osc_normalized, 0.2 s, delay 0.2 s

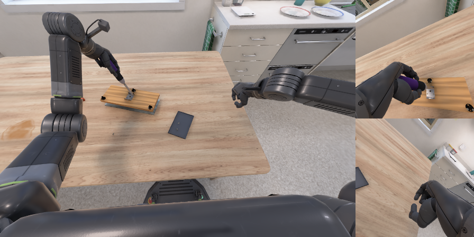R 441 -286 143, 0 0 -100, 100 0 0, 2, tips 18 34 107, 18 60 108, 7 43 74, -10 40 66, -21 39 60. L 611 257 199, -17 -24 -96, -96 -16 21, 23, tips 15 -27 124, 24 -65 125, 6 -66 124, -10 -42 57, -22 -42 51. Base. Head -3 53. Camera 106 -6 561, 53 -3 -84, -6 -100 0

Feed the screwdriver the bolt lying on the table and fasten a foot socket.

[-0.001, 0.002, 0.001, 0.000, 0.000, 0.000, 0.94, 0.000, 0.000, 0.000, 0.000, 0.000, 0.000, 0.000, 0.000, 0.000, 0.000, 0.000, 0.000, 0.000, 0.000, 0.000, 0.005, 0.037, 0.015, -0.047, 0.023, -0.002, 0.83, 0.000, 0.000, 0.000, 0.000, 0.000, 0.000, 0.000, 0.000, 0.000, 0.000, 0.000, 0.000, 0.000, 0.000, 0.000, 0.000, 0.000, 0.000, 0.000, 0.000]
